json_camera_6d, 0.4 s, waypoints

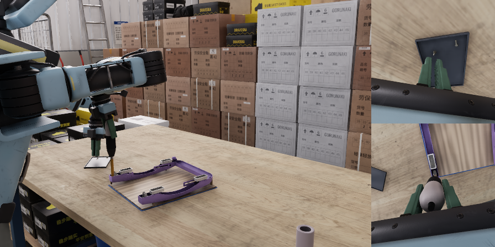R -272 37 1298, 19 93 33, 57 17 -81, 35. L -412 137 1631, -4 100 7, 93 6 -36, 8. Base. Camera 514, -2 -98 -22
{"right": {"position": [-0.272, 0.037, 1.298], "rotation": [0.801, -0.340, 0.493, 0.567, 0.166, -0.807], "gripper": 0.035}, "left": {"position": [-0.412, 0.137, 1.631], "rotation": [0.365, -0.048, 0.930, 0.930, 0.059, -0.363], "gripper": 0.008}, "base": [0.000, 0.000, 0.000]}

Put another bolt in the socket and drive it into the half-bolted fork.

{"right": {"position": [-0.271, 0.041, 1.299], "rotation": [0.804, -0.336, 0.490, 0.564, 0.168, -0.809], "gripper": 0.000}, "left": {"position": [-0.412, 0.137, 1.631], "rotation": [0.365, -0.048, 0.930, 0.930, 0.059, -0.362], "gripper": 0.009}, "base": [0.000, 0.000, 0.000]}
